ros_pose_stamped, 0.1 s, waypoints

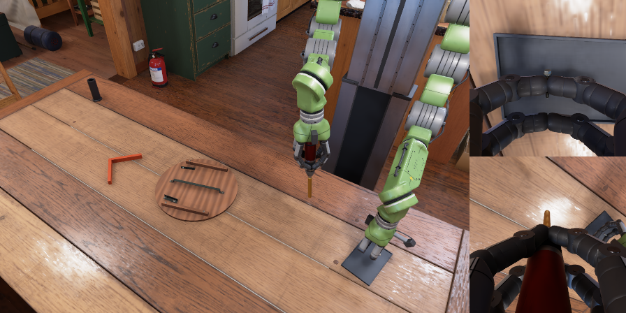R 524 -18 1048, -2 13 -99, -56 82 12, 0, tips 20 -5 145, 18 7 145, -18 7 145, -18 -10 146. L 510 223 784, 0 -1 -100, 99 -17 0, 0, tips 19 6 130, 18 -7 130, -18 -5 130, -18 6 130. Base. Camera 1223 194 1710, -61 -41 -68, -56 83 0
right_pose: {position: {x: 0.5241, y: -0.0181, z: 1.0483}, orientation: {x: -0.291, y: 0.954, z: 0.067, w: 0.009}}
right_gripper: {position: 0.0000}
right_thumb: {thumb_x: 0.0200, thumb_y: -0.0053, thumb_z: 0.1453}
right_index: {index_x: 0.0184, index_y: 0.0068, index_z: 0.1454}
right_middle: {middle_x: -0.0184, middle_y: 0.0074, middle_z: 0.1451}
right_ring: {ring_x: -0.0184, ring_y: -0.0100, ring_z: 0.1457}
left_pose: {position: {x: 0.5103, y: 0.2226, z: 0.7836}, orientation: {x: 0.764, y: 0.645, z: -0.003, w: 0.001}}
left_gripper: {position: 0.0000}
left_thumb: {thumb_x: 0.0186, thumb_y: 0.0055, thumb_z: 0.1303}
left_index: {index_x: 0.0184, index_y: -0.0073, index_z: 0.1304}
left_middle: {middle_x: -0.0184, middle_y: -0.0053, middle_z: 0.1300}
left_ring: {ring_x: -0.0184, ring_y: 0.0063, ring_z: 0.1298}
base: {forward: 0.0000, left: 0.0000, turn_left: 0.000}

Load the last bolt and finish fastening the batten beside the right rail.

right_pose: {position: {x: 0.5240, y: -0.0180, z: 1.0492}, orientation: {x: -0.291, y: 0.954, z: 0.067, w: 0.009}}
right_thumb: {thumb_x: 0.0180, thumb_y: 0.0034, thumb_z: 0.1413}
right_index: {index_x: 0.0184, index_y: -0.0067, index_z: 0.1389}
right_middle: {middle_x: -0.0184, middle_y: -0.0051, middle_z: 0.1386}
right_ring: {ring_x: -0.0184, ring_y: 0.0035, ring_z: 0.1393}
left_pose: {position: {x: 0.5105, y: 0.2213, z: 0.7887}, orientation: {x: 0.752, y: 0.659, z: -0.003, w: 0.001}}
left_thumb: {thumb_x: 0.0186, thumb_y: 0.0010, thumb_z: 0.1279}
left_index: {index_x: 0.0184, index_y: -0.0001, index_z: 0.1260}
left_middle: {middle_x: -0.0184, middle_y: 0.0025, middle_z: 0.1259}
left_ring: {ring_x: -0.0184, ring_y: -0.0008, ring_z: 0.1257}
base: {forward: 0.0003, left: -0.0002, turn_left: 0.000}
